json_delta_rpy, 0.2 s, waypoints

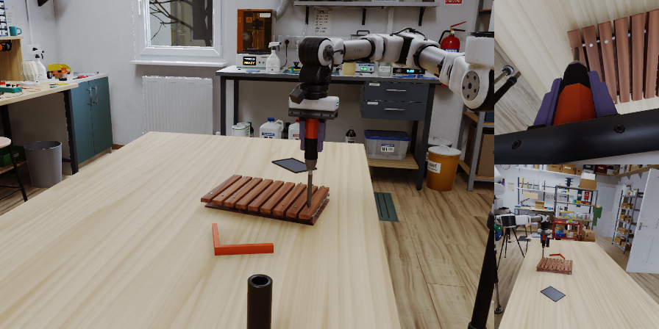R 612 -71 209, -1 0 -100, 97 -23 -1, 31. Base. Camera 604 1042 494, 14 -95 -29, -99 -15 1

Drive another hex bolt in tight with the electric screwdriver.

{"arm": {"position": {"x": -0.4, "y": 0.4, "z": 4.7}, "rotation": {"roll": -0.4, "pitch": 0.1, "yaw": 0.0}, "grip": 0.00}, "base": {"forward": 0.1, "left": -0.3, "turn_left": 0.0}}
